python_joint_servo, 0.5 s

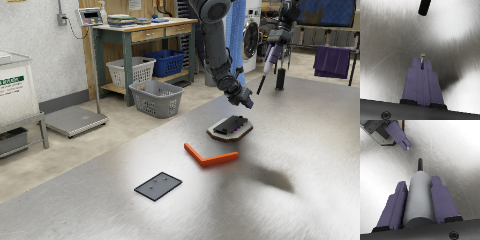R joints 78 28 -108 117 -47 -17 -77, 334 16 227, 0 43 -90, 91 -37 -18, 32. L joints 45 53 -105 92 -14 17 -147, 316 145 62, 0 -76 -65, -99 -7 8, 2. Torso joints 561. Base. Camera -501 1130 513, 73 -56 -39, -61 -80 0
right.servo_j([1.353, 0.494, -1.881, 2.043, -0.816, -0.302, -1.341])
right.gripper.move(0.032)
left.servo_j([0.785, 0.920, -1.835, 1.609, -0.236, 0.302, -2.557])
left.gripper.move(0.002)
torso.move(0.561)
base.move(0.000, 0.000, 0.000)

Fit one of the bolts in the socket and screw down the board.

right.servo_j([1.349, 0.484, -1.876, 2.047, -0.814, -0.310, -1.331])
right.gripper.move(0.000)
left.servo_j([0.809, 0.846, -1.871, 1.573, -0.194, 0.299, -2.611])
left.gripper.move(0.000)
torso.move(0.560)
